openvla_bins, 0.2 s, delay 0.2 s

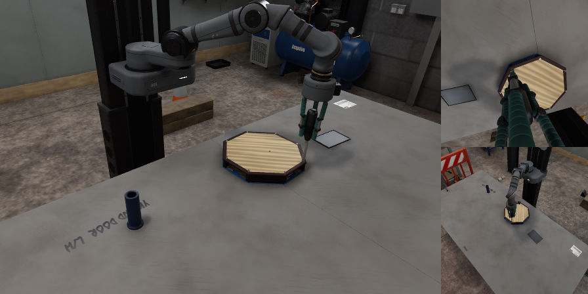R 308 -51 1167, -5 84 54, -40 48 -78, 35. Base. Camera 715, 4 -85 -52

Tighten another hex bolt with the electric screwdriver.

128 128 128 128 128 128 52 128 128 128
